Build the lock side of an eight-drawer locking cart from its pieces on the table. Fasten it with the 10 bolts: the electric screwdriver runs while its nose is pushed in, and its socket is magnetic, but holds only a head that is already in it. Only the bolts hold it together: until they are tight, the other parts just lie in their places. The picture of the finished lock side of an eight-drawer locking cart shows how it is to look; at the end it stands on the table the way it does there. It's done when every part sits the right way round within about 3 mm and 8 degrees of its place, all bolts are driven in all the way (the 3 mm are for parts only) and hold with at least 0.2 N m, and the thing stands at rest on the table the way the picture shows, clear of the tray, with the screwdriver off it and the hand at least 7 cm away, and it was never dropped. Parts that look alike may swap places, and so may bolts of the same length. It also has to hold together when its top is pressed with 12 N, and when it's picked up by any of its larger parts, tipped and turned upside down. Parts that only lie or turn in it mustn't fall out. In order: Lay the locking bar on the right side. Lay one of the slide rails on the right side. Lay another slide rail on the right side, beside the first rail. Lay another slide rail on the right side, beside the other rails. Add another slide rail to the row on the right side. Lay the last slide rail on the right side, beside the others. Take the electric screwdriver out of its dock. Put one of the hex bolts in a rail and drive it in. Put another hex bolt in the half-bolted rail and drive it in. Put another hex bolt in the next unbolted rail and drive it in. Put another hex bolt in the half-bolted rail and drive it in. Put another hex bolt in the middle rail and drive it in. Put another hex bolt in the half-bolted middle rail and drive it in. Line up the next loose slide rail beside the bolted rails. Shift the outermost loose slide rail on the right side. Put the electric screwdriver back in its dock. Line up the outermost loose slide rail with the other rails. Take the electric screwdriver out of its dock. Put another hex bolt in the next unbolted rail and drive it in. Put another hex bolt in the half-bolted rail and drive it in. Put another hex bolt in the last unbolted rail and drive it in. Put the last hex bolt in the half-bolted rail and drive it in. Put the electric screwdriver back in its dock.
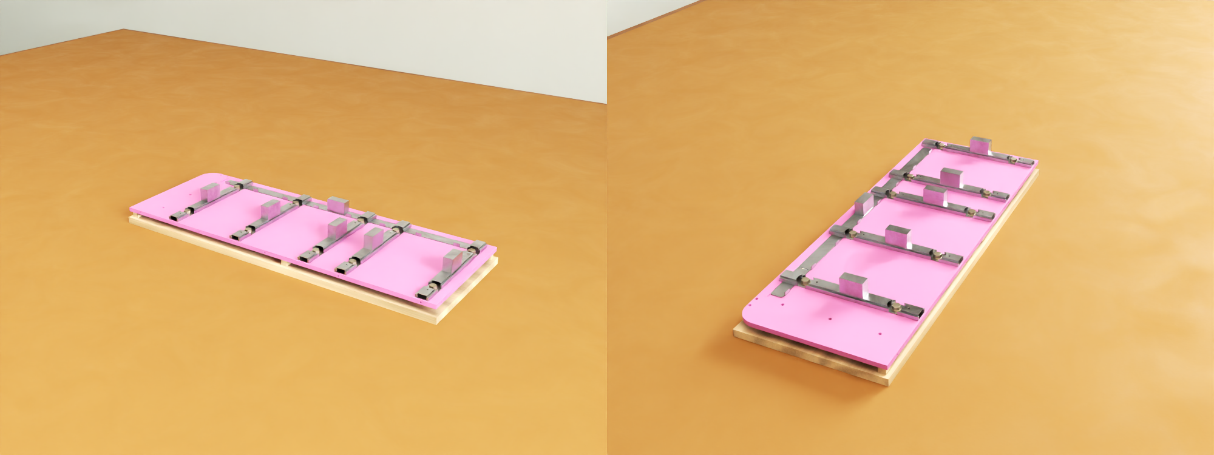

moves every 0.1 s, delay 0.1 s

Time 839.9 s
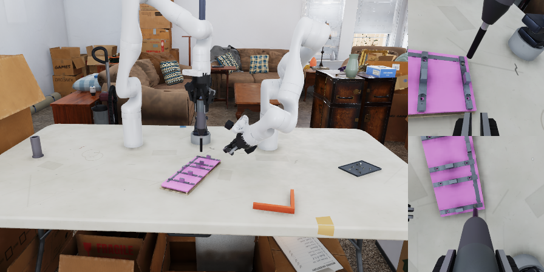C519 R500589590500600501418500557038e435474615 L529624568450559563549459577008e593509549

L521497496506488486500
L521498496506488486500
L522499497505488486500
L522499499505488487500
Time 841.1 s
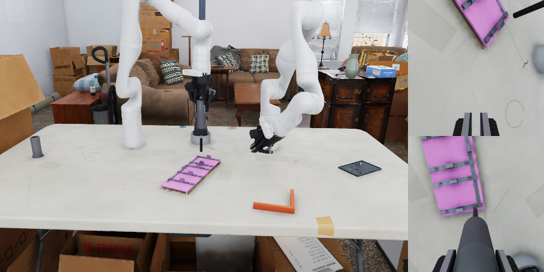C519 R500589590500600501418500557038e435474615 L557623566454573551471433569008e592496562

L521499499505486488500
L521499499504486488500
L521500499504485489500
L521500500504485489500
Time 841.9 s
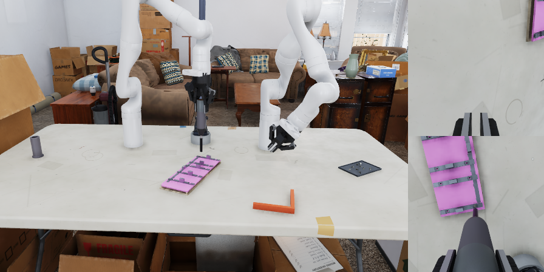C519 R500589590500600501418500557038e435474615 L575623566458581541427443537008e592490569

L521500500504484490500
L520499499504485490500
L521499499504484491500e496497504
L521498500504484491500
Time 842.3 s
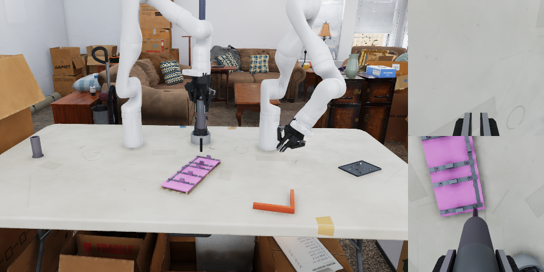C519 R500589590500600501418500557038e435474615 L583623566460584537414451517008e592489571

L521498501504484491500
L521499500503483491500
L521500499503483491500
L522500499503483492500
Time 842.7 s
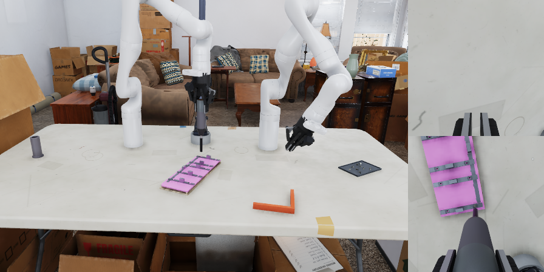C519 R500589590500600501418500558038e435474615 L592622566462587532408462492008e591488573

L522499499503483492500
L523499500503483492500
L521499500503483493500
L522499499503482493500
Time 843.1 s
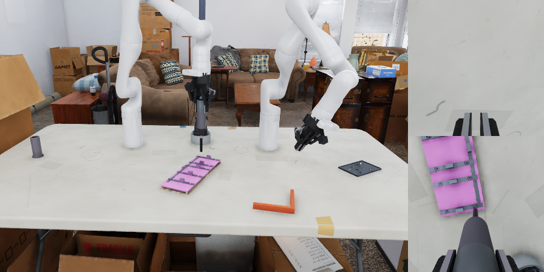C519 R500589590500600501418500557038e435474615 L602622566465590526410475464008e592487574

L522499499503482493500
L522499499502483493500
L521500500502483493500
L520500500502482494500
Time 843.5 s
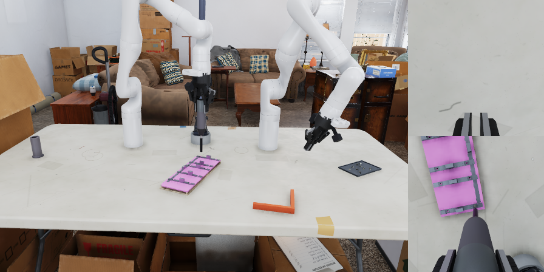C519 R500589590500600501418500557038e435474615 L610621566467592521419484444008e593487574

L520500500502482494500
L522499499502482494500
L522499499502482495500
L523500500502481495500e503504494
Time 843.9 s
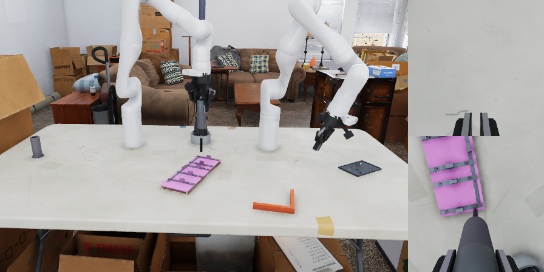C519 R500589590500600501418500557038e435474615 L620621566470594515438493422008e595487574

L522500500502481495500
L521499499502482495500
L521499499501482496500
L521500499501481496500
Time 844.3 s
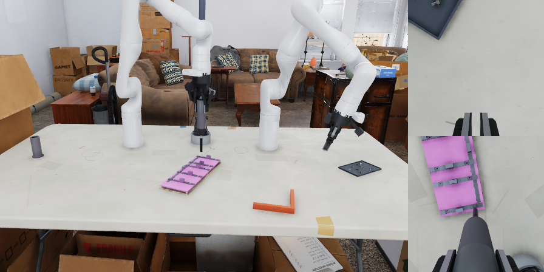C519 R500589590500600501418500557038e435474615 L629621566473596510462498408008e596489572

L522500500501481496500
L521499499501481496500
L522499500501481497500
L521500499501481497500
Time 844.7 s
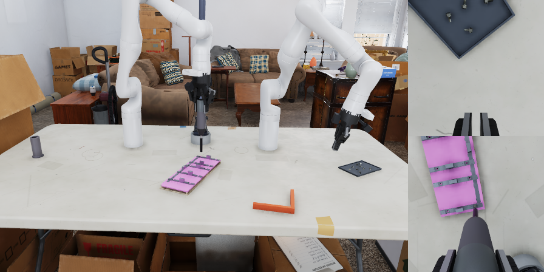C519 R500589590500600501418500557038e435474615 L637621566476597505486501401008e598490571

L522500500500481497500
L521499499500482497500
L522499500500481498500
L521499498500481499500
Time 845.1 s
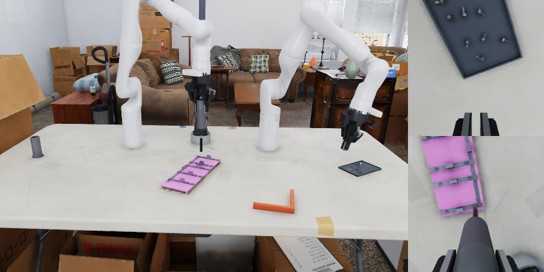C519 R500589590500600501418500557038e435474615 L647620565479598499513502401008e602492570

L523500499500481498500
L522501500500481498500e509508493
L522503501499481499500
L521504501499481499500
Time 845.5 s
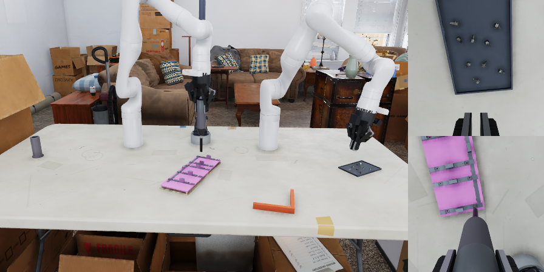C519 R500589590500600500418500557038e435474615 L656621565482598494541502409008e606495567

L521506500499481499500
L518509500499481500500
L517512500499481500500
L513516499499481500500
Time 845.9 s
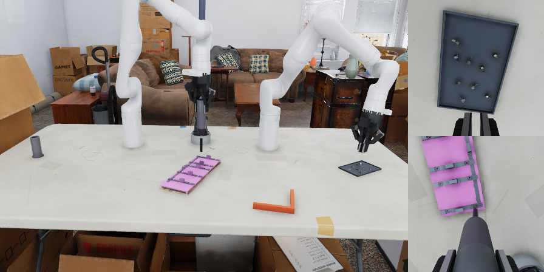C519 R500589590500600500418500558038e435474615 L665624566485598487567500426008e613500564

L509514499499485500500
L503507500499492500500
L501501500
hold
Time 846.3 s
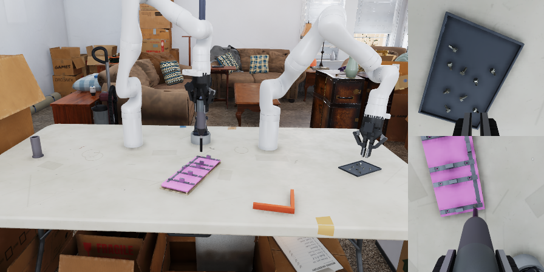C519 R500589590500600500418500557038e435474615 L667628565487598484577500436008e616502563

hold
hold
L500505500500496500500
L501514499499489500500
L501522500499489501500e509514490
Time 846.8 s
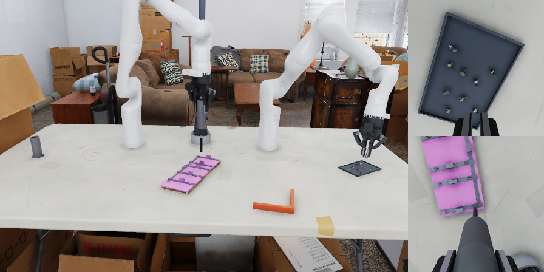C519 R500589590500600501418500557038e435474615 L667630565488598483580500439008e617504562

L501525501
L501520501500498500500
hold
hold
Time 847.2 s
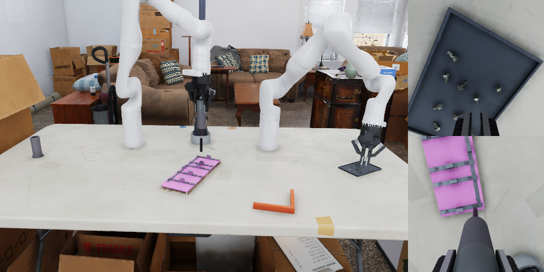C519 R500589590500600501418500558038e435474615 L667638565488598482584500446008e621509559

hold
hold
hold
hold
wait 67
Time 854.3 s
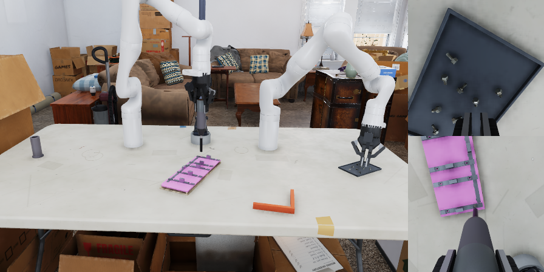C519 R500589590500600501418500557038e435474615 L668638565489598482584500446008e621509559

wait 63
L500501500
L500504499
L499506499
L500505500
L500504501
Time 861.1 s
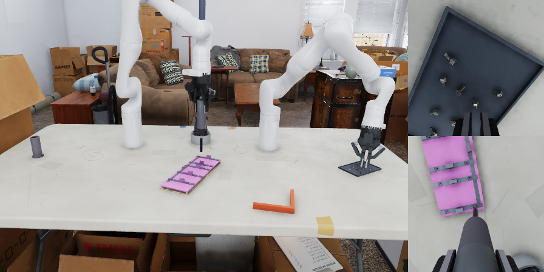C519 R500589590500600501418500557038e435474615 L667640565489598482584500446008e621510559

L500504500
L499504500
L500504500
L500504500
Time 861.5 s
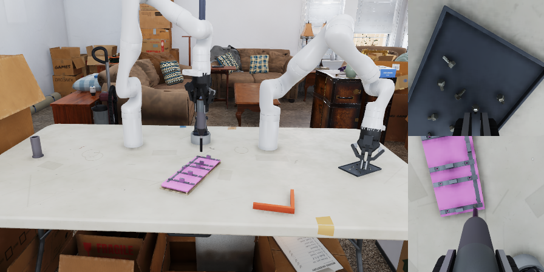C519 R500589590500600501418500557038e435474615 L668641565489598482584500446008e622510559

hold
hold
hold
hold
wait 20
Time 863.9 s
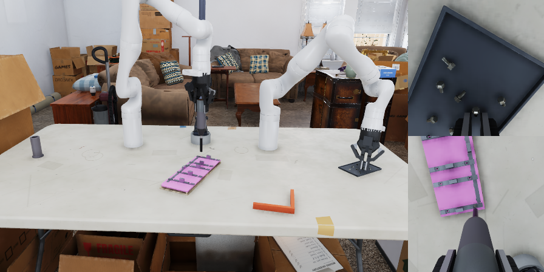C519 R500589590500600501418500558038e435474615 L668642565489598482584500446008e622511558

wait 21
L500502500500500500497
hold
hold
hold
hold
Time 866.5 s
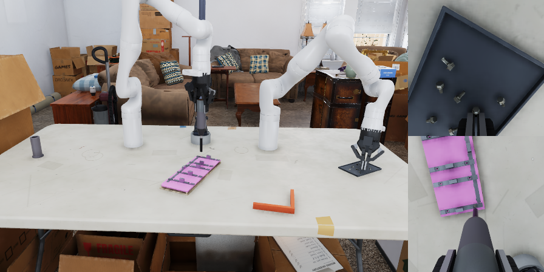C519 R500589590500600501418500557038e435474615 L668642565489598482584500446002e622511558

hold
hold
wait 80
R501493500 L500496500
R501485499 L500488501
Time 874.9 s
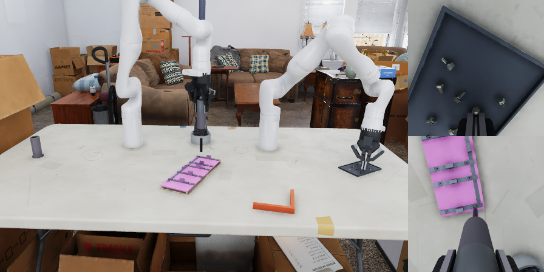C519 R500589590500600501418499558038e435474615 L667642565489598482584500446002e622511558

R502477498500501500500 L501480500500504500500
R503472498500503500500 L500477500500510500500
R510473495500504500500 L497478499500515500500
R518477491500503500500 L494478500500518501500
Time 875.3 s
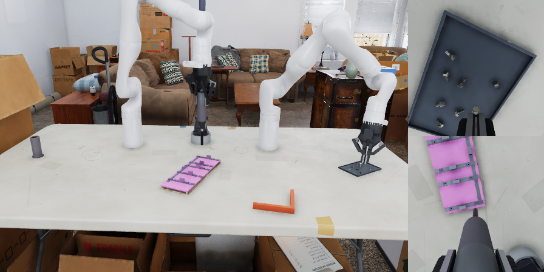C519 R502578589500600500420500560038e433473617 L667633565487598483577499436002e619505562

R525484488500503501500 L490482500500519502500
R528489487500503500500 L486484500499519501500
R527493490500503500500 L482488501499519502500
R522495492 L480489501499519502500
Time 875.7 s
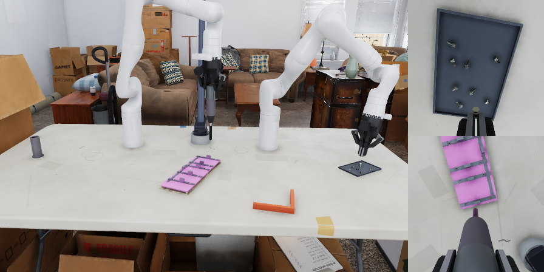C519 R513573584499600501423499564038e442477611 L662626566481597487556500417002e615500566

R514497495500501500500 L479492502499519502500e489492504
R506498497 L478493501499520502500
R501499499500501499500 L478495502499519502500
L478496500498519502500
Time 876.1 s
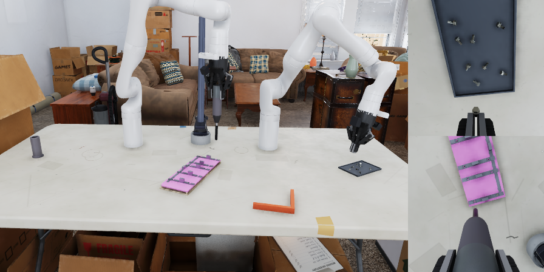C519 R517573583499600501424499565038e445478609 L654623566476597491534499406002e612497567

L477498501498519503500
L478498502497519503500
R500499500 L478498502497519503500
L478497501497518503500
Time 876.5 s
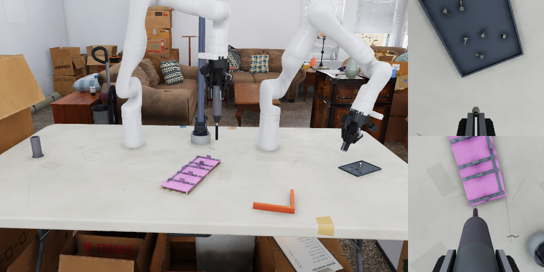C519 R517573583500600501424499565038e444478609 L645622567471595494507496400002e609494570

L478496500497518503500
L478496501497519504500
L478496502496519504500
L478496501496518504500
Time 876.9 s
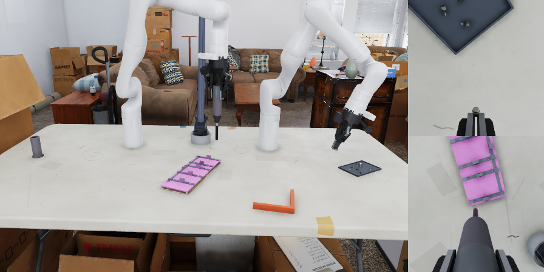C519 R517573583500600501424499565038e445478609 L635621567465594499480491403002e607491573

L478496501496518504500
L478497501495518504500
L478497502495518504500
L477496502495518505500
